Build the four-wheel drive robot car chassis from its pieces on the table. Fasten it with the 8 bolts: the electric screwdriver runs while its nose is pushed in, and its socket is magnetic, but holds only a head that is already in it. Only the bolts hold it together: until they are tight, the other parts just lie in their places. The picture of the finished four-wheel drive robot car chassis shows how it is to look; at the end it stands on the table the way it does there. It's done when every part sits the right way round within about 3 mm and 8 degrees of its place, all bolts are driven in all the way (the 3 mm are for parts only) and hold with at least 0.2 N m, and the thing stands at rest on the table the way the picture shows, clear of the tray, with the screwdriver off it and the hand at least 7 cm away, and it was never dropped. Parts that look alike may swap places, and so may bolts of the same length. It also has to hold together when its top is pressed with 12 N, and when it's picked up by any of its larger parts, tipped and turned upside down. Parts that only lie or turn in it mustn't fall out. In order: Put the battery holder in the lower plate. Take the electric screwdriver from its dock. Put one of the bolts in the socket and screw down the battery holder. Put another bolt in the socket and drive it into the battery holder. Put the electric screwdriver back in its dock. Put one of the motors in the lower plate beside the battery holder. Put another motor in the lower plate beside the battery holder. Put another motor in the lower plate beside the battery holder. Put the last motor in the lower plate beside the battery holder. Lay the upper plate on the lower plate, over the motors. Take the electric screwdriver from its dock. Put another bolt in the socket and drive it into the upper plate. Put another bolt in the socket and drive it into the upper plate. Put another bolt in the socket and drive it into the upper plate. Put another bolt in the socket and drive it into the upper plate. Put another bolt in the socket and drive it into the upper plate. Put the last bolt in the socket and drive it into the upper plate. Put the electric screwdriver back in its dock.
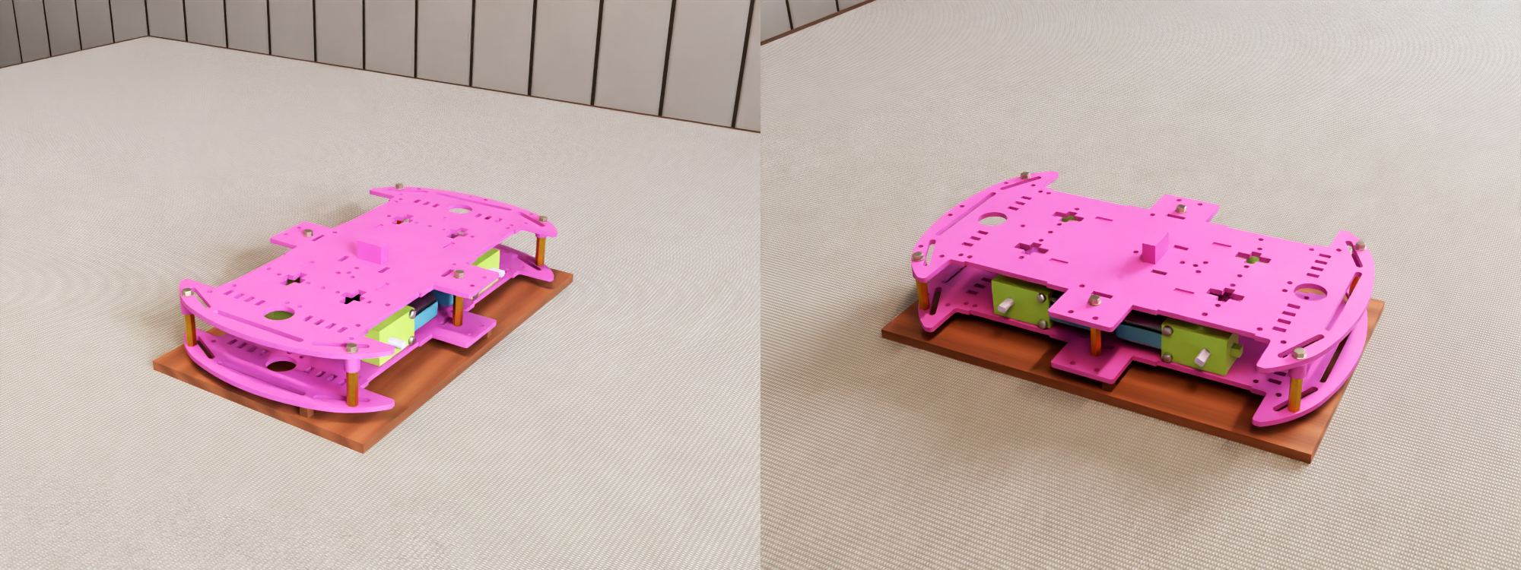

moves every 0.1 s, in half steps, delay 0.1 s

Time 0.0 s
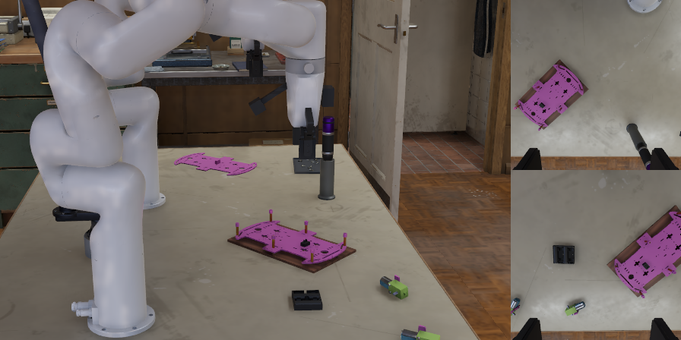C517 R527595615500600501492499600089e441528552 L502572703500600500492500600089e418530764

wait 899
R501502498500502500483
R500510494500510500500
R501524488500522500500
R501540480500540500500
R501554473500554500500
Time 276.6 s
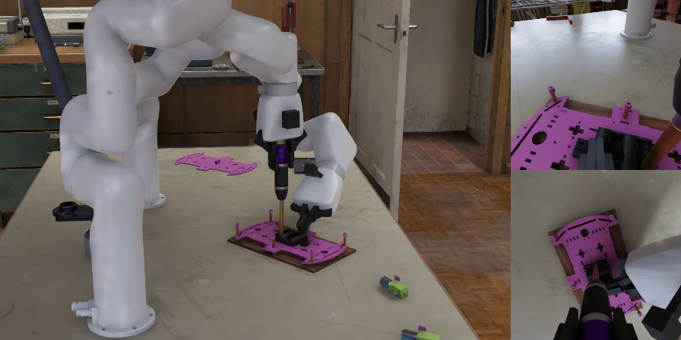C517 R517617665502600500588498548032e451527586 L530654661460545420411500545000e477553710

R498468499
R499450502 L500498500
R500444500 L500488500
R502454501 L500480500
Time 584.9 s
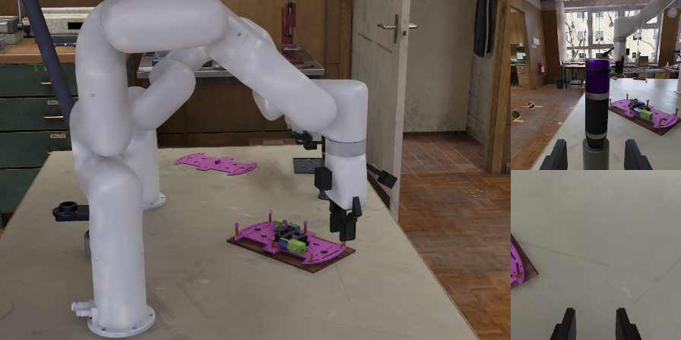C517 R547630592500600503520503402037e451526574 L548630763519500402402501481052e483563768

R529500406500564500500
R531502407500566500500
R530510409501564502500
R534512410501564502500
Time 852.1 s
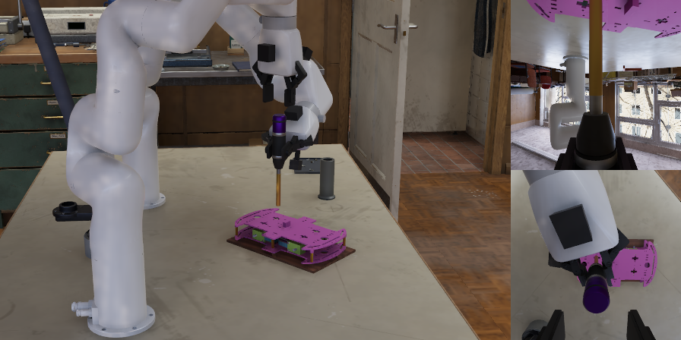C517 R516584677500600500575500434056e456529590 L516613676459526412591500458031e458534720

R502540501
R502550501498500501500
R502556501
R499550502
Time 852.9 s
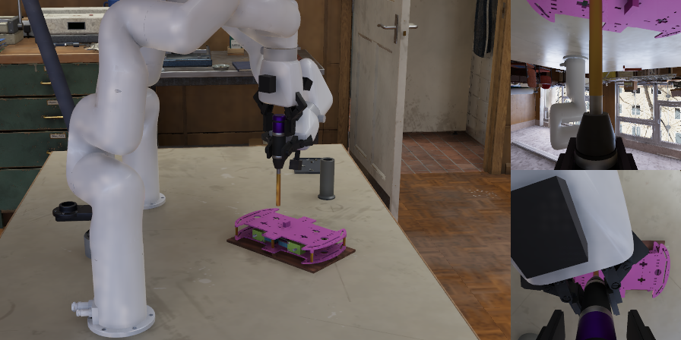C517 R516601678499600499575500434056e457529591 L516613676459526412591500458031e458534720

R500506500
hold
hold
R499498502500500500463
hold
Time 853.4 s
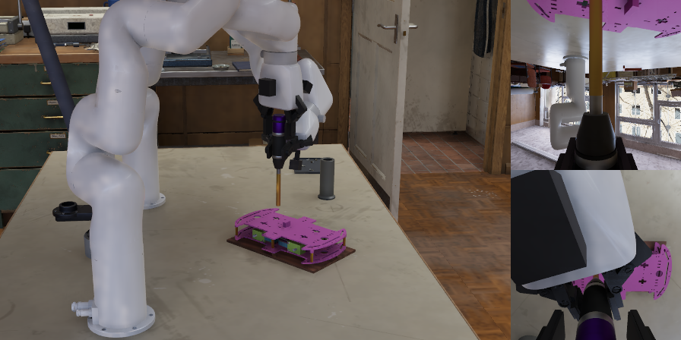C517 R516602678499600499575500434056e457529591 L516613676459526412591500458031e458534720

R500500500
hold
hold
hold
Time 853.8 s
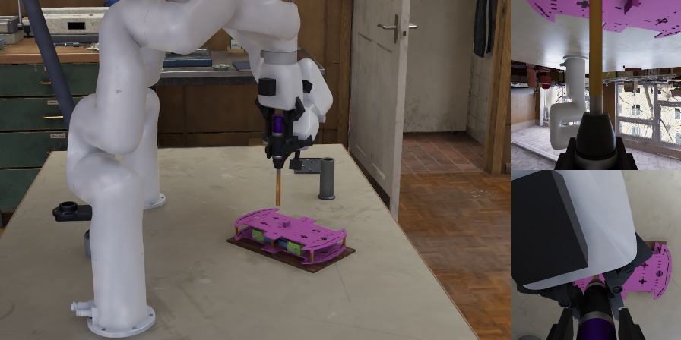C517 R516602678499600499575500434033e457529591 L516613676459526412591500458031e458534720

hold
hold
hold
hold
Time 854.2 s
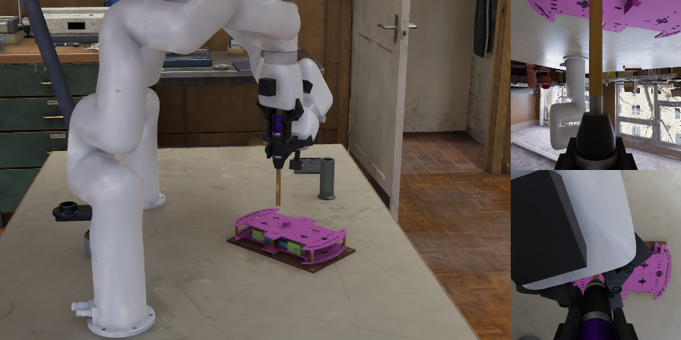C517 R516602678499600499575500434032e457529591 L516613676459526412591500458031e458534720

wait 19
L500500500500500500519
hold
hold
hold
hold
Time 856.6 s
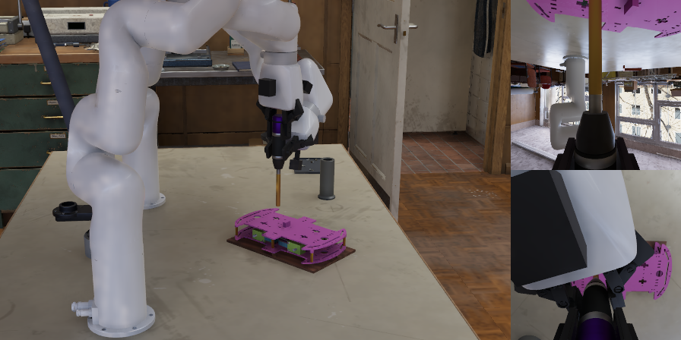C517 R516602678499600499575500434032e457529591 L516613676459526412591500458043e458534720

hold
L501500502
L504498509
L508494519
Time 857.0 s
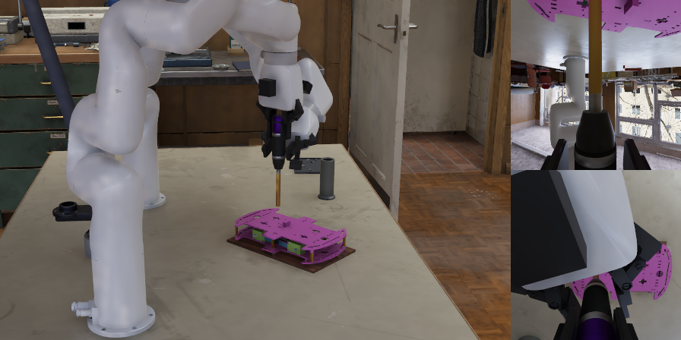C517 R516602678499600499575500434032e457529591 L516613676459526412591500458050e458534720

L515488531
L520488541
L520490541e519512497
L515494531
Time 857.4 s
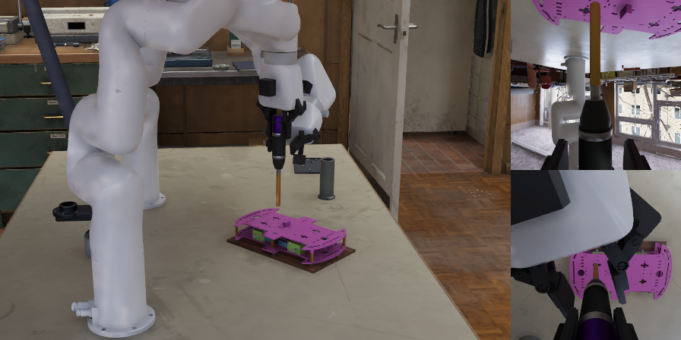C517 R516602678499600499575500434032e457529591 L520611684459526412591500458050e461536721

L511494520
L507496512
hold
L499500502
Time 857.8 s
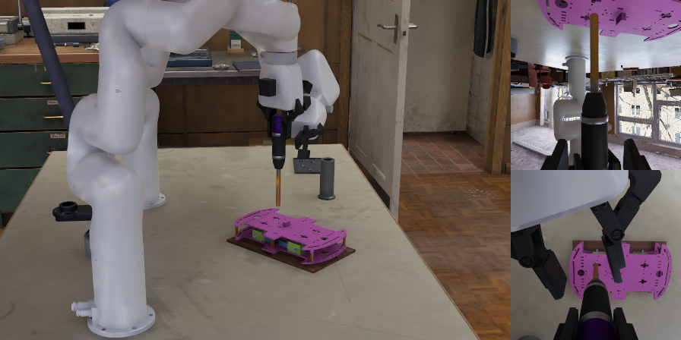C517 R516602678499600499575500434032e457529591 L521610687459526412591500458050e463537721

hold
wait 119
L502500501500500500460
L503500511504498501500
L507500527512494503500
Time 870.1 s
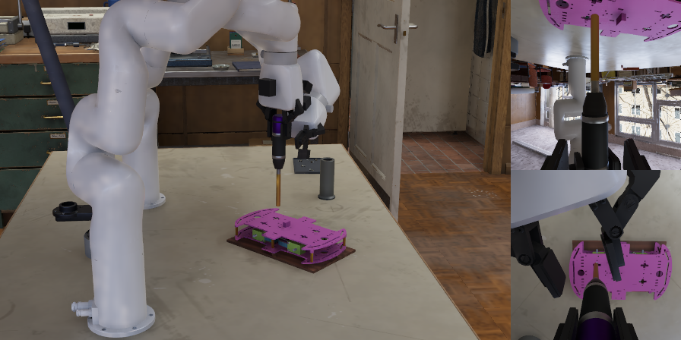C517 R516602678499600499575500434032e457529591 L521610688459527413591501458050e463537721

L513500553521488508500
L518504573530482510500
L520506590536478512500
L518510596538476512500e482490512
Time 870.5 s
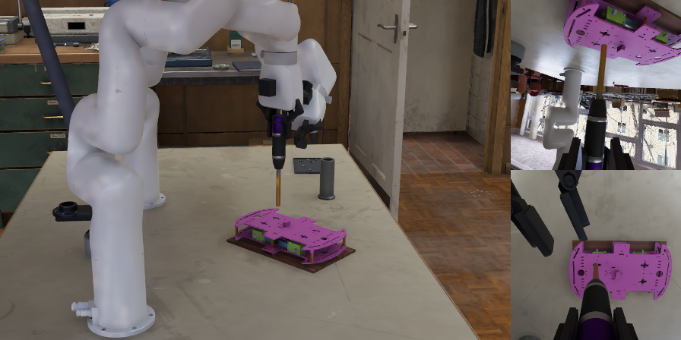C517 R516602678499600499575500434032e457529591 L525610703468542415595515472017e459534725

L520512598536472512500
L520510596534470511500
L521514594534468511500
L523514595535468509500
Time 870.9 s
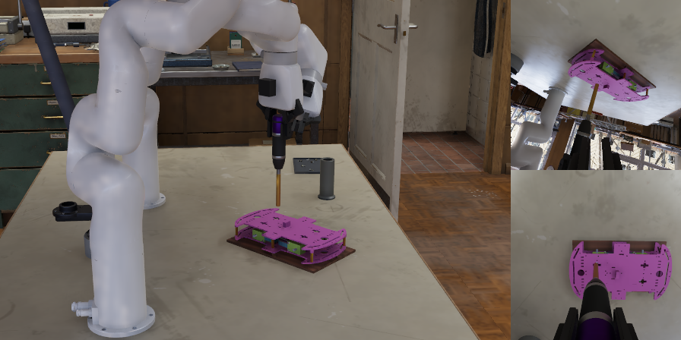C517 R516602678499600499575500434032e457529591 L529613725482561423596528501010e456532728

L519518592533468509500e496498499
L520520596531466508500
L521524592529466508500
L523526593528464505500
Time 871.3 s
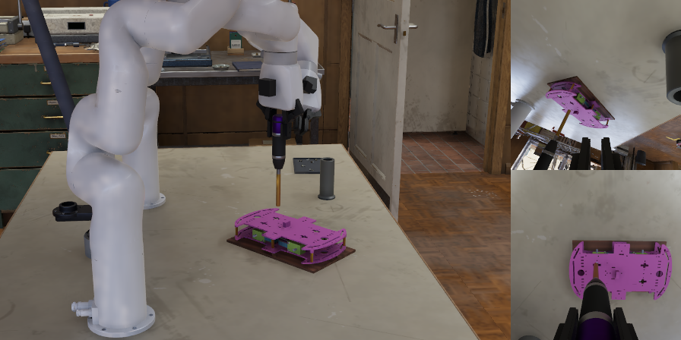C517 R516602678499600499575500434032e457529591 L535618748497579438588531535010e456532727

L524530591526464503500
L523536593526462503500e525514484
L522540589524462502500
L520542588523462500500
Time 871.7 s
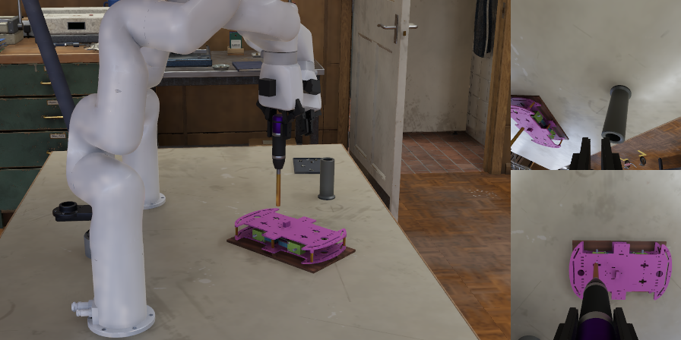C517 R516602678499600499575500434032e457529591 L539625766509588453575525561010e462535725

L521546586521464497500
L521550586521462497500
L519552586520462495500e542532490
L519552584519462492500
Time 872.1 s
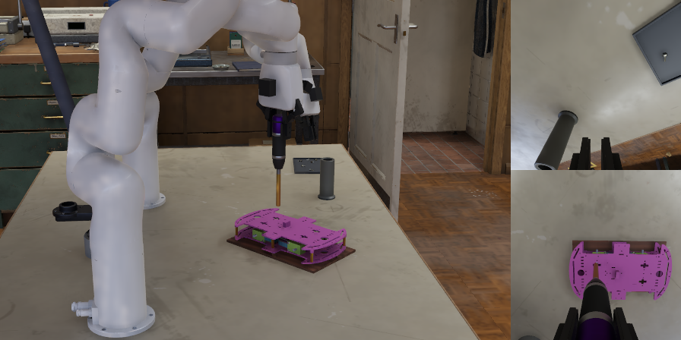C517 R516602678499600499575500434032e457529591 L544635786522593471555512582010e470541723

L517554583517462492500
L516558574515466491500
L513560553510474492500
L509562529505486495500e534534503
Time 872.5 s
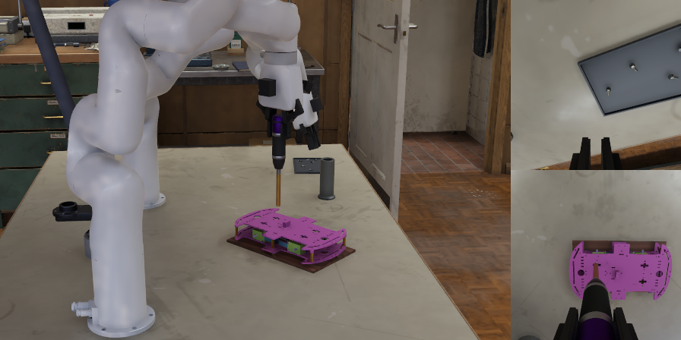C517 R516602678499600499575500434032e457529591 L547647802531594487534502594010e479548725

L505550512503494497500
L502532501
L500516500
L501508498
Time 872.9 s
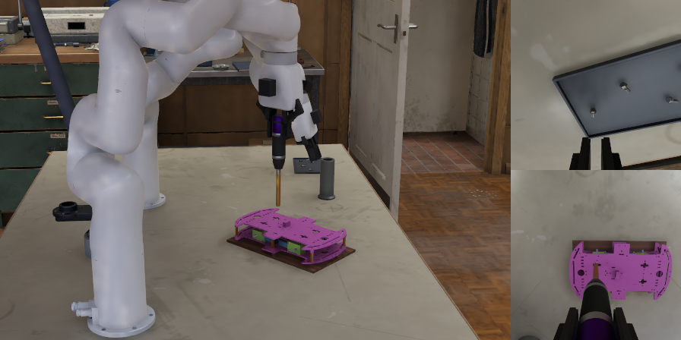C517 R516602678499600499575500434032e457529591 L547654803533594489531500595010e482552725

hold
hold
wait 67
L500502500
L501508498
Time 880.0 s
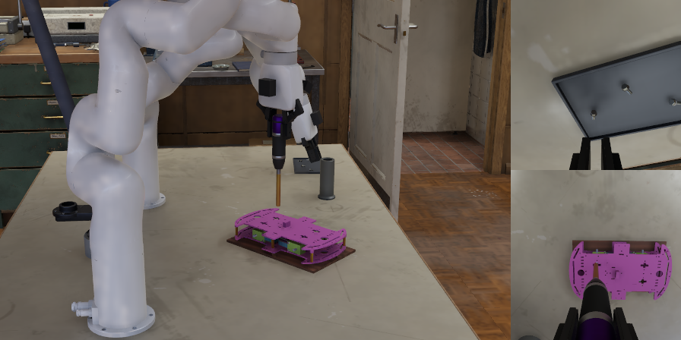C517 R516602678499600499575500434032e457529591 L548654803533594489531500595010e482552726

L499516498
L499522498
L499524498
L501520498500502500500
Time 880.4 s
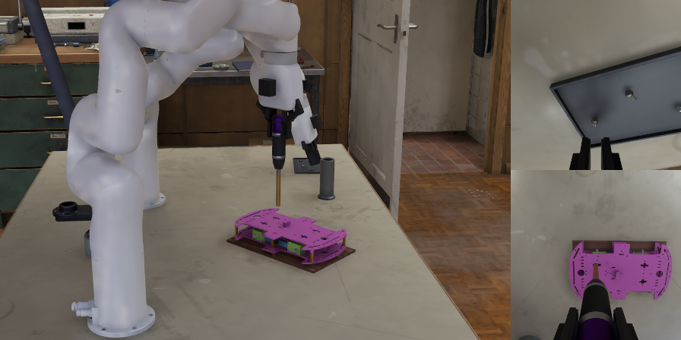C517 R516602678499600499575500434032e457529591 L547659803533594489532500595010e484554726

L500514500
L500510500
L499508498
hold
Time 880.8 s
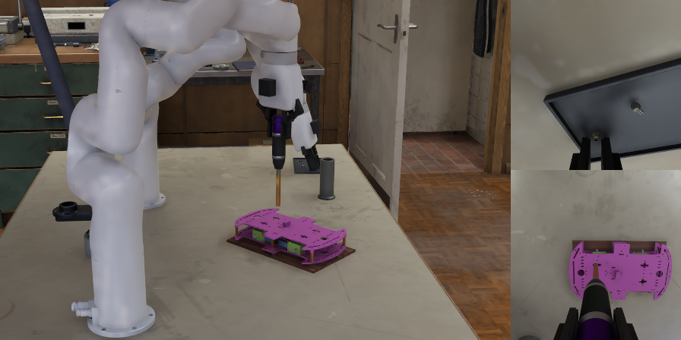C517 R516602678499600499575500434032e457529591 L548661802533594489532500595010e485555726

hold
L500502500500500500495
L500500500500500500495
L500500500500500500495
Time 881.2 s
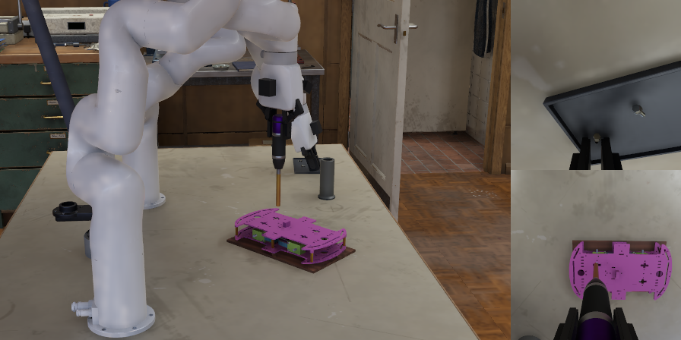C517 R516602678499600499575500434032e457529591 L547661802533594489532500595004e485555726

L500500500500500500495
hold
hold
hold
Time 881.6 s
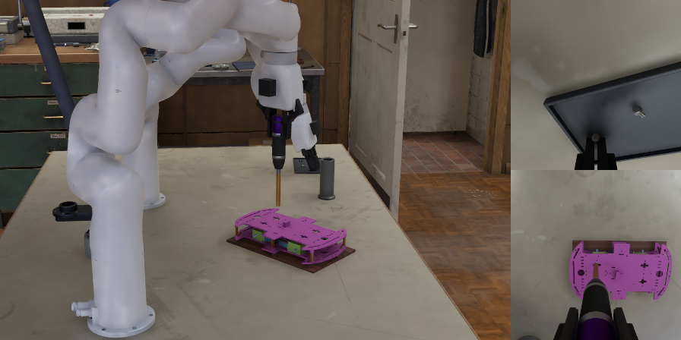C517 R516602678499600499575500434032e457529591 L547661802533594489532500595002e485555726

hold
hold
hold
hold
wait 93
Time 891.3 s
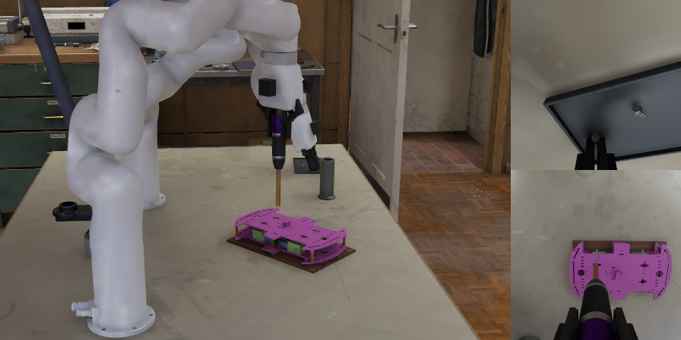C517 R516602678499600499575500434032e457529591 L547661802533594489532500595002e485555726

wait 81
R502498501 L500498500
R507494504500504500500 L500486500
R518490509500510500500 L500470500504504501500
R532484519500518500500 L505450497512516503500
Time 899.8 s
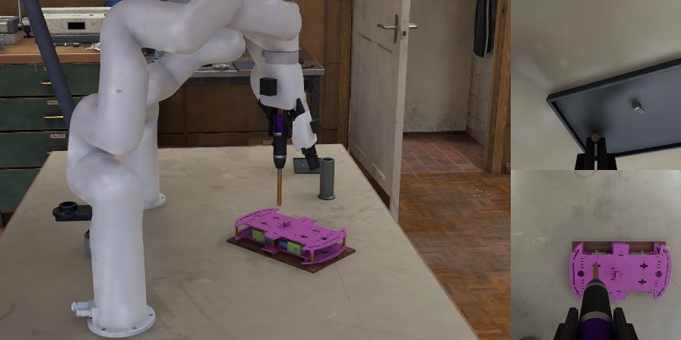C517 R518601679499600499573500431032e458530592 L547658803533594490533499594002e483553726

R543478526500524500500 L508440492521532508500e480484468
R552474530501528498500 L509442488528544512500
R556474531502528499500e533528540 L510454484531552514500
R547480527502524499500 L509462482531556514500
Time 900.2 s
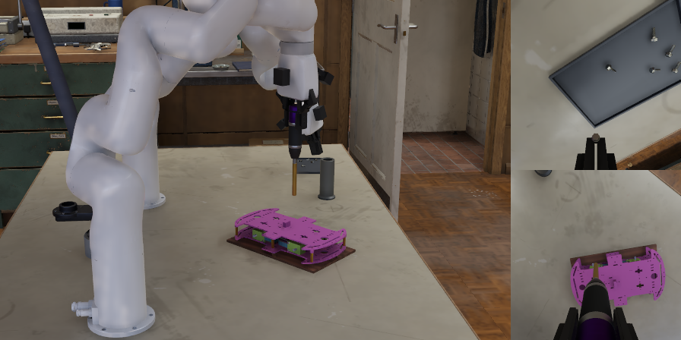C517 R529597685499600500558500418032e466535600 L549646800524597499560485578002e479550718

R535482524501520498500 L508464477527560515500
R525486515501512498500 L503470474519562515500
R514492508500508500500 L498476468512564511500e480484491
R507496504 L495480464506566508500
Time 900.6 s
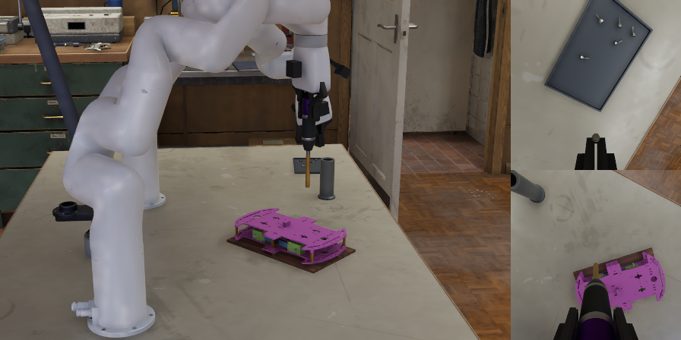C517 R535594688499600500548500412032e471540605 L549639793516599505593483532002e474548714

L490488458501566504500
L488490458498566501500
L485492455497564497500
L484494452493564494500e457466522
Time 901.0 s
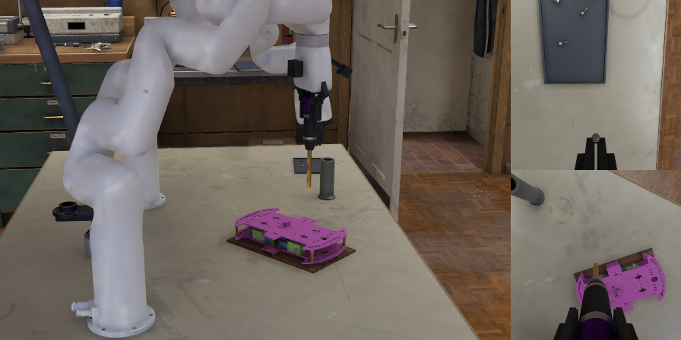C517 R535594689499600500548500412032e471540605 L547637785516599497598484489002e466540717

L482498452492564492500
L480500451491564487500
L478500451490564485500
L478500451490562483500
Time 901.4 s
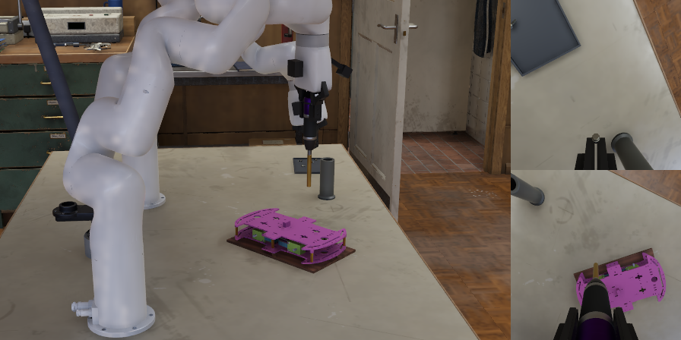C517 R535594689499600500548500412032e471540605 L542637773521596480575471441002e456532725

L478500449491562479500
L477500453492560477500e459482539
L480498451492560475500
L480498449491560471500
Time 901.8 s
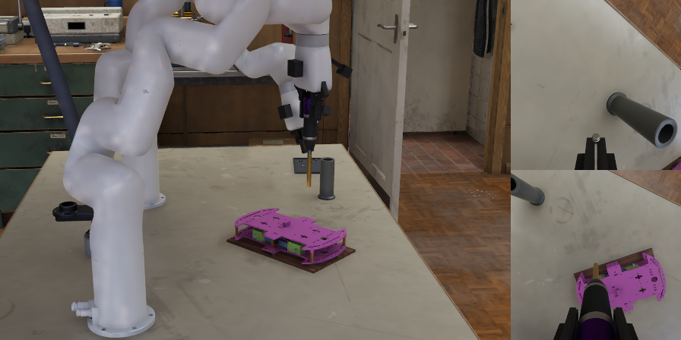C517 R535594689499600500548500412032e471540605 L537637762525590464534457417002e447528734

L480498451492558469500
L478498449492556467500
L478498449493554465500
L480498451495552464500
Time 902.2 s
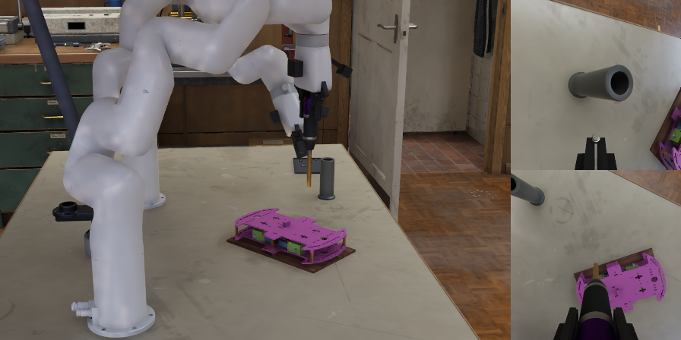C517 R535594689499600500548500412032e471540605 L533637751528581448485450415002e440527741

L481500445496552460500
L481502445495550457500
L481506439495550455500
L483508438496546453500
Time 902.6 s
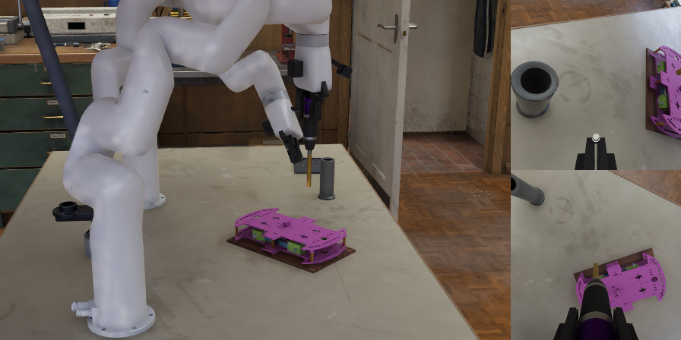C517 R535594689499600500548500412032e471540605 L529637738530569434439461431002e437526743

L483512429496546451500
L489514425498542452500
L494518412500540454500
L503522410499530463500e537508452
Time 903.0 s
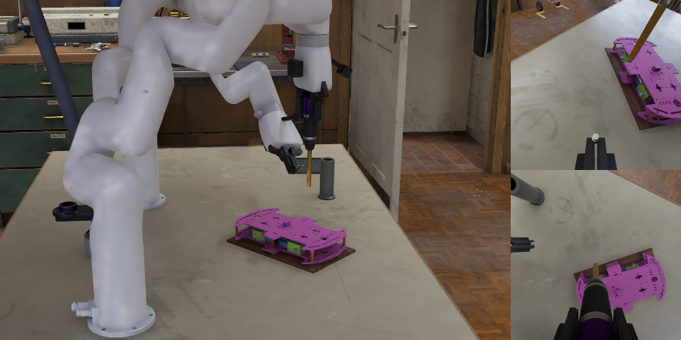C517 R535594689499600500548500412032e471540605 L527640722530559425414484452002e442527738

L513526412501518473500
L520530410501512482500
L523530411502510486500
L522524425
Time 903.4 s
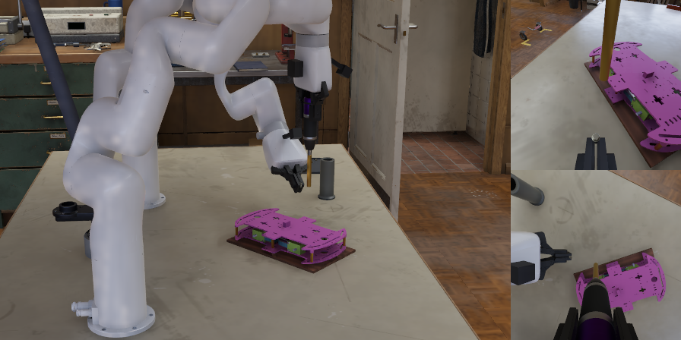C517 R535594689499600500548500412032e471540605 L531647701530554422407499463002e451530725

L518516439501502496500
L512510462e508510471
L510504476
hold
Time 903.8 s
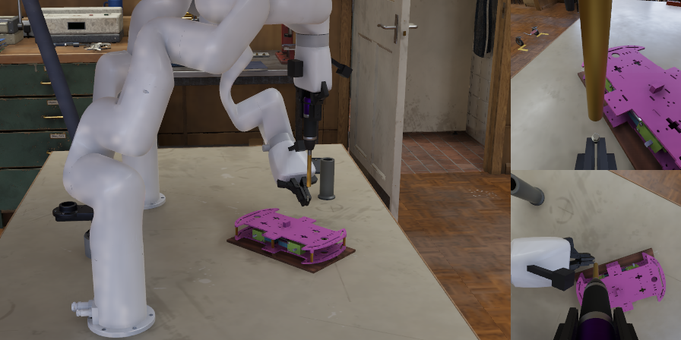C517 R535594689499600500548500412032e471540605 L534649693530554422407500464002e453533719

L502500499
hold
hold
hold
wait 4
